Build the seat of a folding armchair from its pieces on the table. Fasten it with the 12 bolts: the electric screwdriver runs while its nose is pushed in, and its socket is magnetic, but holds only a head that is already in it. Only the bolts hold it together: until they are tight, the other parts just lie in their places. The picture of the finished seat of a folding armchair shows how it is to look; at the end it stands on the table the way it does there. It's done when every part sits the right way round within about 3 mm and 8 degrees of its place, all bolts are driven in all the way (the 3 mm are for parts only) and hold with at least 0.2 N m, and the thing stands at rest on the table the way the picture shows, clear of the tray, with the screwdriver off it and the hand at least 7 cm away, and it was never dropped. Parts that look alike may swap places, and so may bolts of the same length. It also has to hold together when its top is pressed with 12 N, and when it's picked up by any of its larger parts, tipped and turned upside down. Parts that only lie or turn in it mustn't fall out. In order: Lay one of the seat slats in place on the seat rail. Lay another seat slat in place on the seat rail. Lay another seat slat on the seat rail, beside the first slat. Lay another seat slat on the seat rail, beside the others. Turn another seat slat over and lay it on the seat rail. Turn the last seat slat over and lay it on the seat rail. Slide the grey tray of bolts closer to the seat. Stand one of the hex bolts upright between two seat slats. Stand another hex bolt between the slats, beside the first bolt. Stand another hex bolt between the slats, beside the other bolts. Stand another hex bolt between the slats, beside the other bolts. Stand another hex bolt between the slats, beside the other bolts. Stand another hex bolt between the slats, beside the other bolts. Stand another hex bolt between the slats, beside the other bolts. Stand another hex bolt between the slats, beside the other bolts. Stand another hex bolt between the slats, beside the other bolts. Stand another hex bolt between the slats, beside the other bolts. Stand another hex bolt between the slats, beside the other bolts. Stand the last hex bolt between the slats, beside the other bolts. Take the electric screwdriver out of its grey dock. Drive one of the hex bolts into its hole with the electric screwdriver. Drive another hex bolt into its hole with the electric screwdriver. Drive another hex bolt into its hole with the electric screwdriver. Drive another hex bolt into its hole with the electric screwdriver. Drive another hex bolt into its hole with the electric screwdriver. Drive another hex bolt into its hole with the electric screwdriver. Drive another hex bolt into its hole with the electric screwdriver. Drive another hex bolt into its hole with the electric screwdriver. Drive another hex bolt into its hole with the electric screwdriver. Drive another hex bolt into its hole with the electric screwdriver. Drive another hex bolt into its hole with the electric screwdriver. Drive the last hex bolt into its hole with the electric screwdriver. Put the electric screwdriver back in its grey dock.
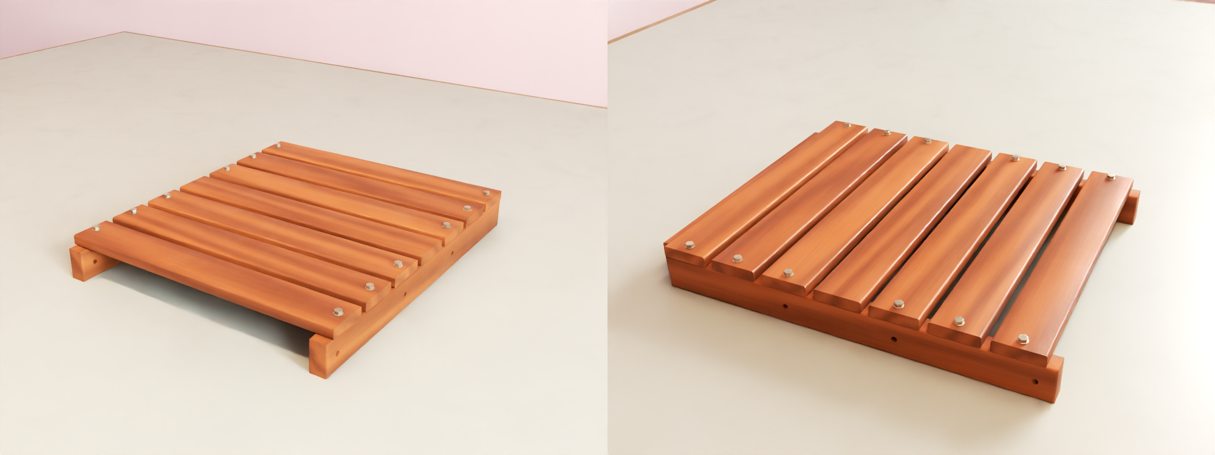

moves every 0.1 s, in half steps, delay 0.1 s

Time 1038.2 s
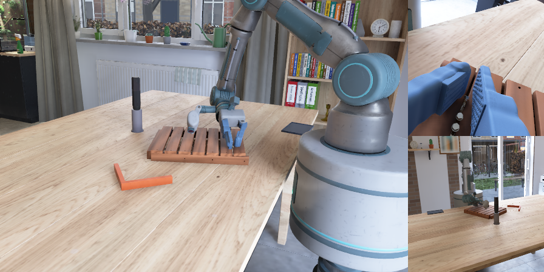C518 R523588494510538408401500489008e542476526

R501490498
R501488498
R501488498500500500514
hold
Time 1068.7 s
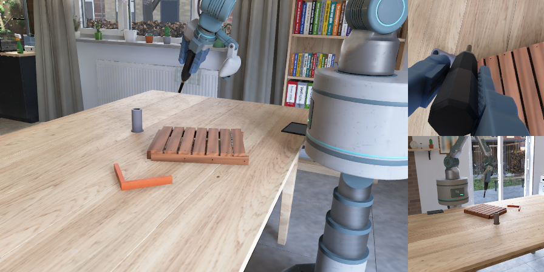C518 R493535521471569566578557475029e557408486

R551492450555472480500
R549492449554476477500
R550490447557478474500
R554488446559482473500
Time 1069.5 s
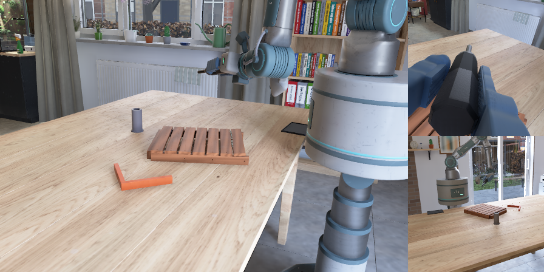C518 R514532498460513591592512538029e554432447

R542490460548498478500
R533492470536502483500
R522494481524502490500
R516496488516502494500
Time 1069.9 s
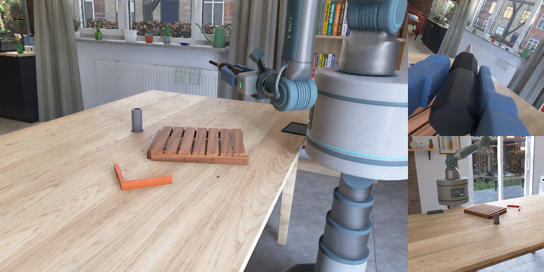C518 R522530489459490591591484539029e555443436

hold
hold
R501496502500500500500
hold
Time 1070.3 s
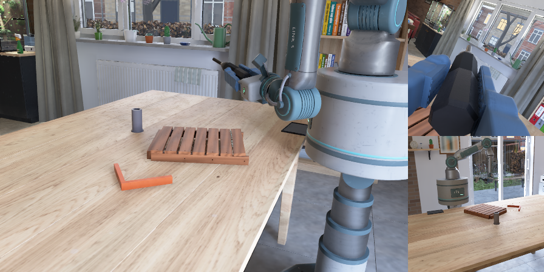C518 R523530488459487590590480538029e555444435

hold
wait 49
R504498501499500502500
R503498503494500507500
R501498504485500510500
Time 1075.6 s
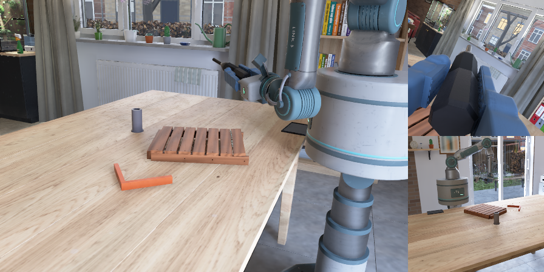C518 R523530488459488591591482538029e556444435

R502500509471498517500
R501502511458498524500
R503502511451502528500
R501504511446506531500
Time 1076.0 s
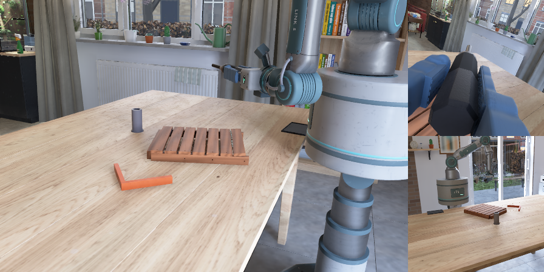C518 R523531490460507591591509540029e559433440

R501504511443508532500
R501504511443512532500
R501504511442516532500
R502504509442520530500
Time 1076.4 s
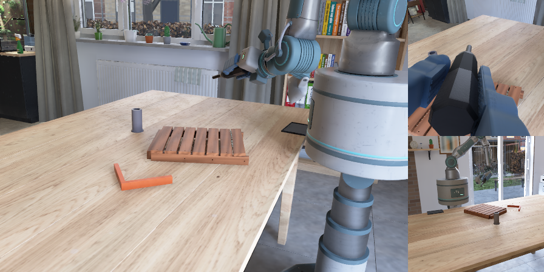C518 R523533492463536585587545519029e564418452

R502504509445524528500
R502504509445528528500
R502502509445530526500
R504502509446534523500
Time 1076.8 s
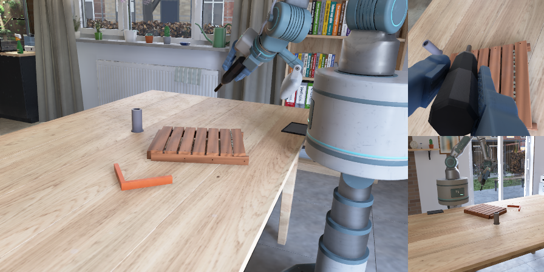C518 R523535494469563572576562479029e570406466

R504502507451536520500
R502500507453536518500
R500500506455540514500
R502500507453544512500
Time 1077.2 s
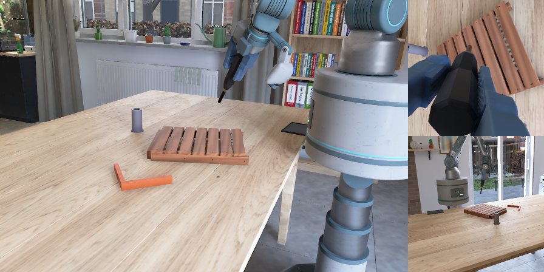C518 R523536495478582552555555437029e575398480

R502502507454548510500
R504500507455550506500
R503500505456550502500
R503500505459552499500
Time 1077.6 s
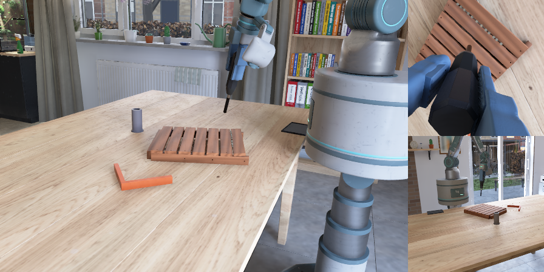C518 R522537496489596527522529407029e578395491

R503502505462552496500
R503506505466548495500
R503522503474538495500
R503540503483526495500
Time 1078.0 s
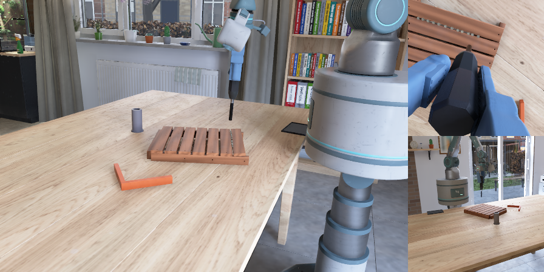C518 R522540497497600504488504401029e575396498

R502552501488516497500
R502552501
R504538501500502500500
R506520502
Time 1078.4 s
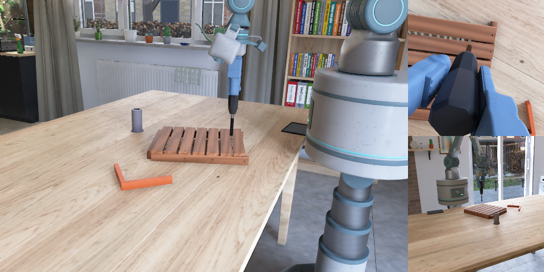C518 R522551497499600500481499402029e564401499

R506504502500500500500
R504496501
hold
hold
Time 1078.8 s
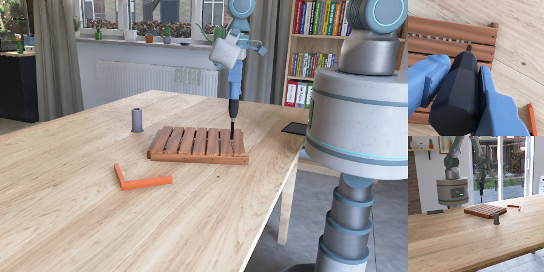C518 R522552497499600499481499402029e563402499

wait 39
R502498501
R500502500499500502500
R498506501
R497506503
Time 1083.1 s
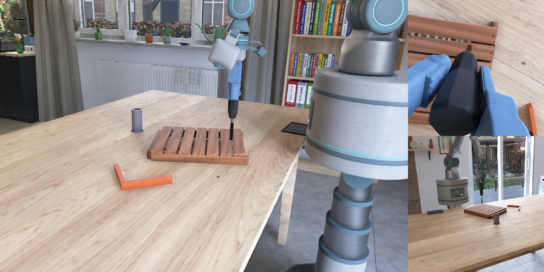C518 R521553497499600499481499402029e562403499

R495506503
R498506501501500502500
R499506502
R504506501
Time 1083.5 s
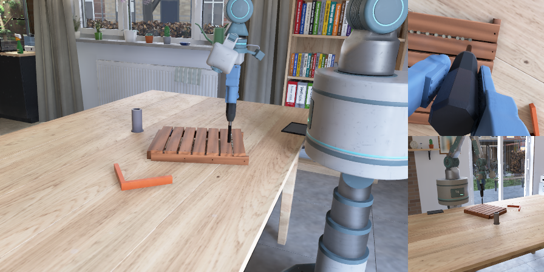C518 R520555497498600500480499402029e560404499

R502504501
R502502501
R502502501
hold
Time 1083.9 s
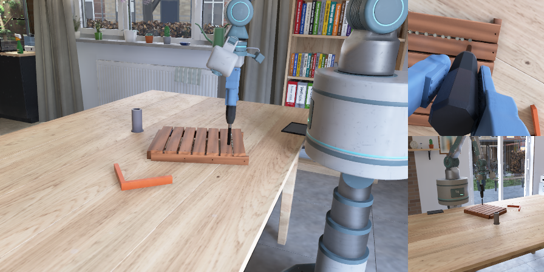C518 R520557497498600500480499402029e559405499

R504500501
R504500501
R501500502
R501500502
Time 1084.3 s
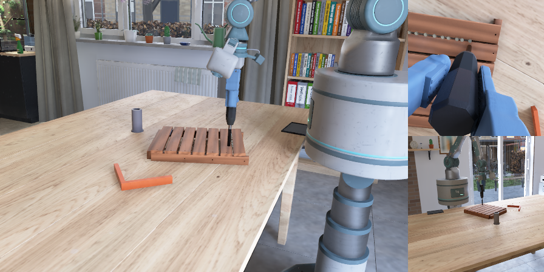C518 R520558497498600500480499402029e558406499

hold
R502498501
R502498501
R502500501
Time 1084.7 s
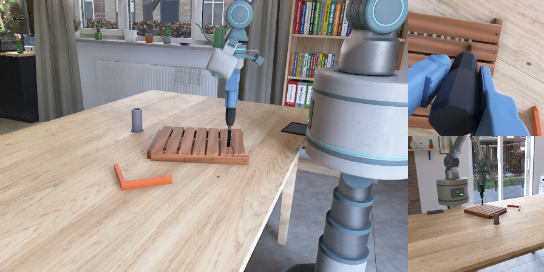C518 R520559497498600500480499402029e557406499

R504500501
R504496501
hold
hold
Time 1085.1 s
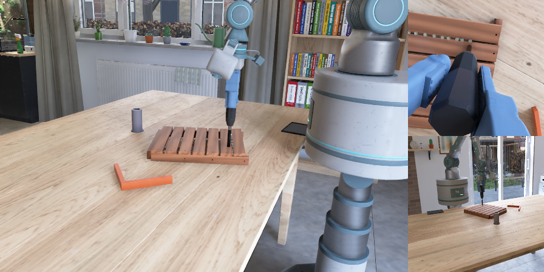C518 R520559497498600500481499402029e557406499

hold
hold
hold
hold
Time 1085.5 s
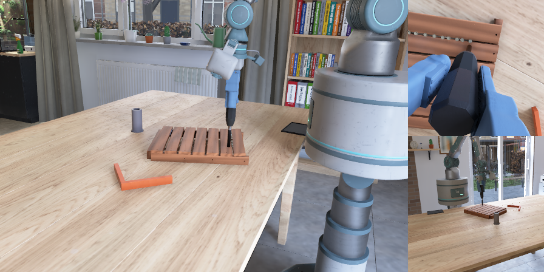C518 R520559497498600500480499402029e557406499

hold
hold
hold
hold
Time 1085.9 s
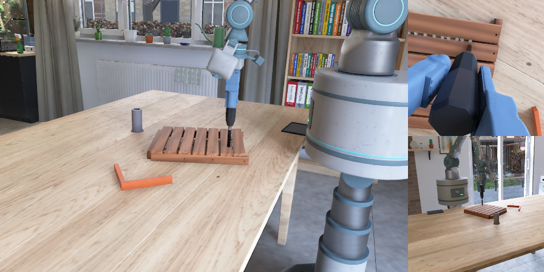C518 R520559497498600500480499402029e557406499

hold
hold
R502494501
R506486502
R508474502
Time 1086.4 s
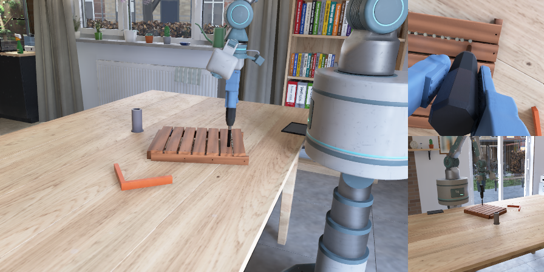C518 R520558497498600500481499402029e558405499

R512466501
R512466501
R508478502
R504490501
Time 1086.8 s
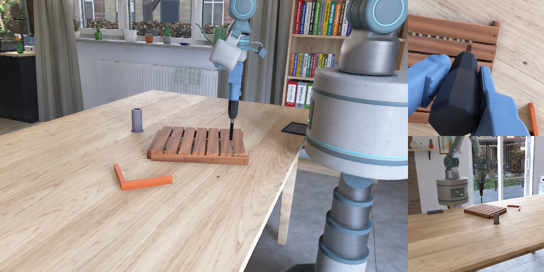C518 R522552497498600500481499402029e564402499

hold
hold
hold
hold
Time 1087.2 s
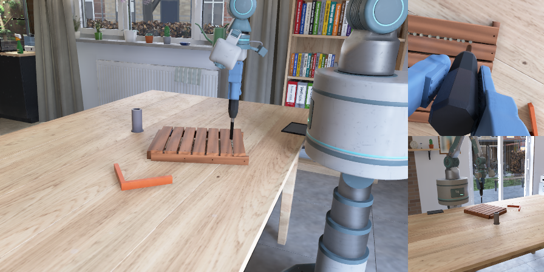C518 R522552497498600500480499402029e564402499

hold
hold
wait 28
R504500501500498500500
R510508501500496500500
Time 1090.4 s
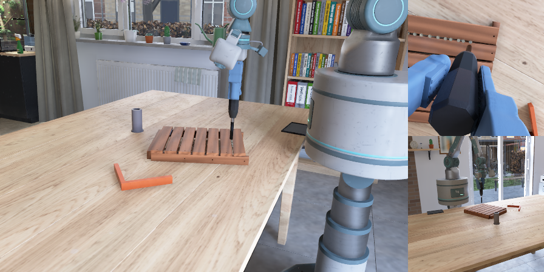C518 R522552497498600500481499402029e563402499

R513514499500494500500
R509516498
R504514499
R502508501
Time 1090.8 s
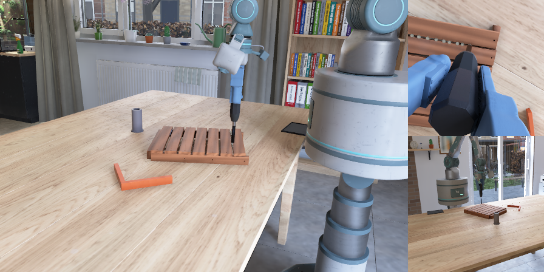C518 R524556497498600500484499401029e560404499

R502502501
hold
hold
hold
hold
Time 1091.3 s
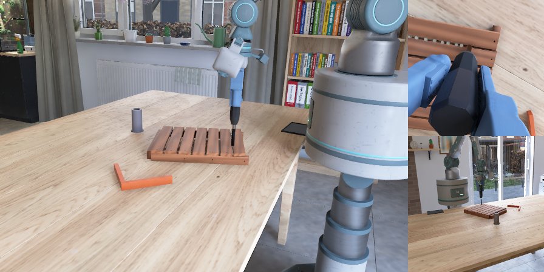C518 R524557497498600500484499401029e560404499

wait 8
R503498503
R503500503
hold
R502498501
hold
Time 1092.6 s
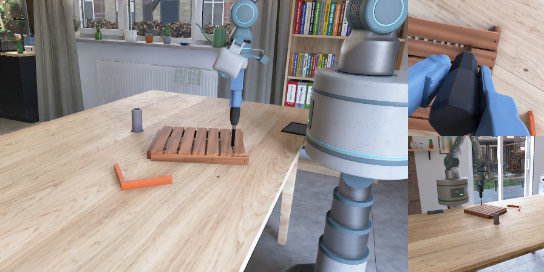C518 R524558497498600500484499401029e559405499

R502498501
hold
hold
hold
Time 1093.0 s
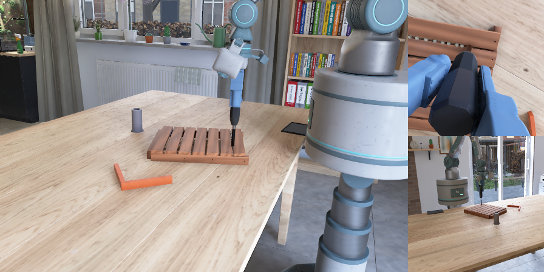C518 R524558497498600500484500401029e559405499

hold
hold
hold
hold
hold
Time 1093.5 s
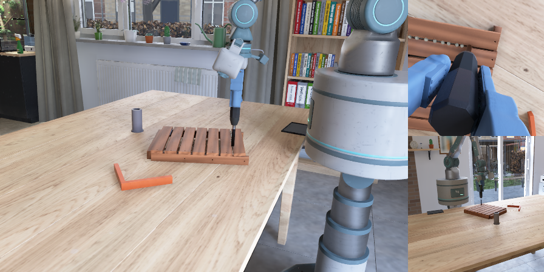C518 R524558497498600500484499401029e559405499

hold
hold
hold
hold
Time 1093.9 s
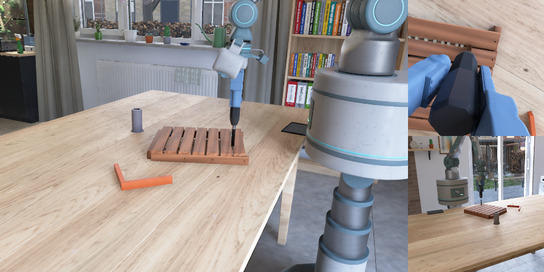C518 R524558497498600500484499401029e559405499

hold
R502494501
R502492501
R502492501
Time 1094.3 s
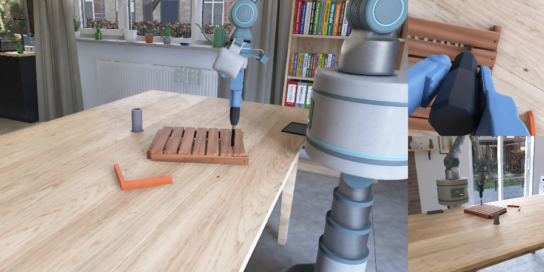C518 R523558497498600500484499401029e559405499

hold
hold
hold
hold
hold
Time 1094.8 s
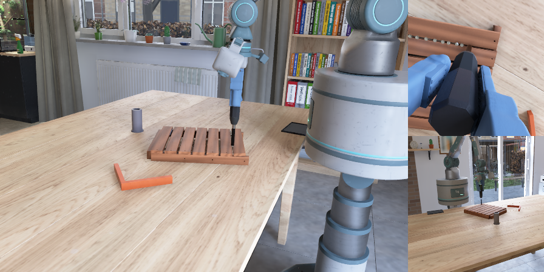C518 R523557497498600500484499401029e560404499

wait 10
R503498503
R503500503
R502500501
R502498501
R502498501
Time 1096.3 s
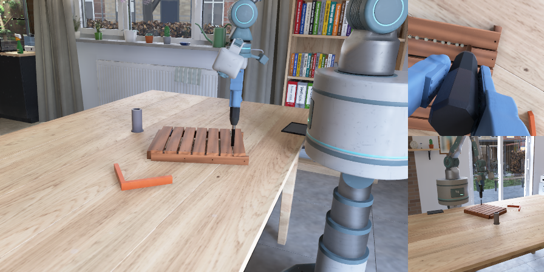C518 R523558497498600500484499401029e559405499

hold
R502500501
hold
hold
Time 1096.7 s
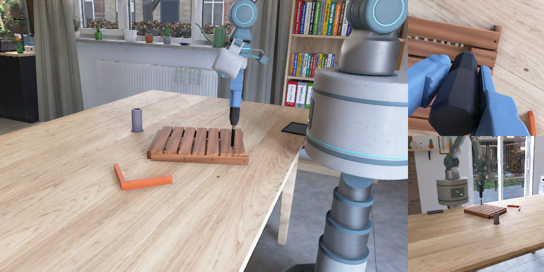C518 R523558497498600500484500401029e559405499

hold
hold
hold
hold
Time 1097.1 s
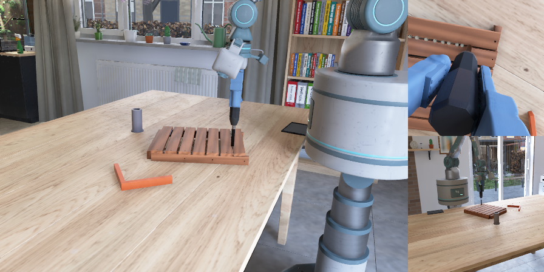C518 R523558497498600500484500401029e559405499

hold
hold
hold
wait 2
R504498501
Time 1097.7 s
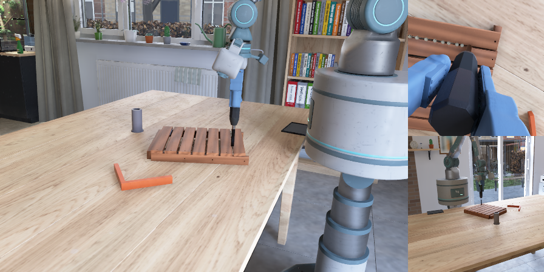C518 R523558497498600500484500401029e559405499

R504494501
R504492501500498500500
R504492501500494500500
R504494501500492500500
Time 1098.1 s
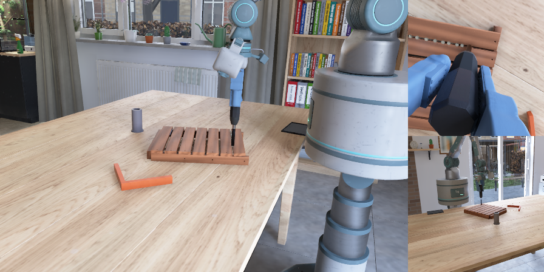C518 R524557497498600500486499401029e560404499

R504496501500490500500
R502498501500492500500
R502498501500494500500
hold
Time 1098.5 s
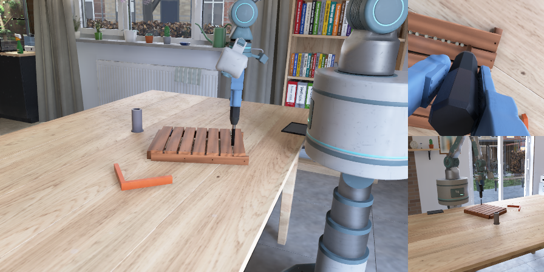C518 R524558497498600499492499400029e559405499

hold
hold
hold
hold
hold
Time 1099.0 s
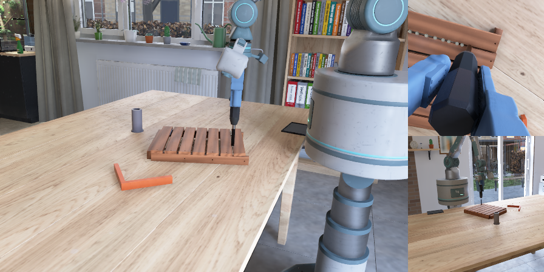C518 R524558497498600499492499400029e559405499

hold
hold
hold
hold
